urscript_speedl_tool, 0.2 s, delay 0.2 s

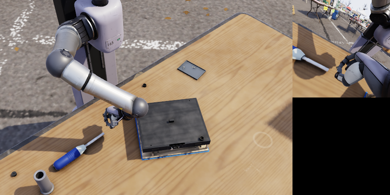R -137 976 677, -31 93 -21, -56 0 83, 0, tips 15 34 90, 17 44 92, 6 37 56, -8 35 50. Base. Camera 1788, 1 77 64, 100 -1 0

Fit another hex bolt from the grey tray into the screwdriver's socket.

speedl(in_tool([-0.004, 0.001, 0.006, 0.01, 0.00, -0.07]), a=5)
rq_move(255)
set_thumb([0.000, 0.000, 0.000])
set_index([0.000, 0.000, 0.000])
set_middle([0.000, 0.000, 0.000])
set_ring([0.000, 0.000, 0.000])
set_base([0.000, 0.000, 0.00])
